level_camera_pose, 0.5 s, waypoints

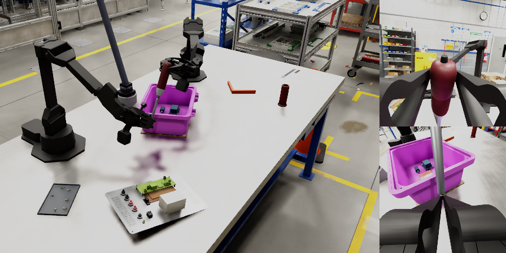R -136 733 1250, 45 57 69, 82 5 -57, 2. L -76 539 1324, -62 -17 -76, -77 -1 63, 35. Camera 852, 2 52 86, 100 -3 0
R466683563545557569582505443002 L481635581438483424423499563035

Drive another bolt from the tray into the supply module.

R466684563546556569582504443000 L481635581437484424423500564025
